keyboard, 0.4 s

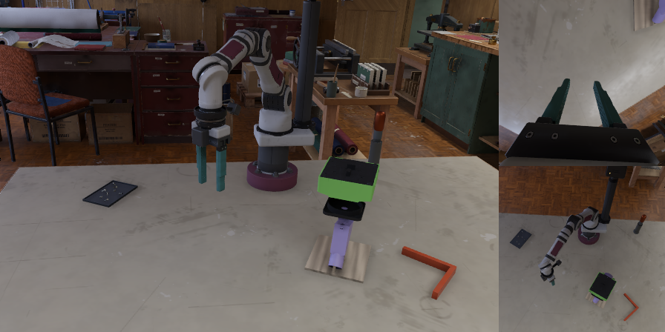R -71 455 941, 1 100 0, 75 0 -66, 47. Camera 674, 1 40 92, 100 -3 0

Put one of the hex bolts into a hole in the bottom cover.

> a78 f26 w36 k1 e6 z8
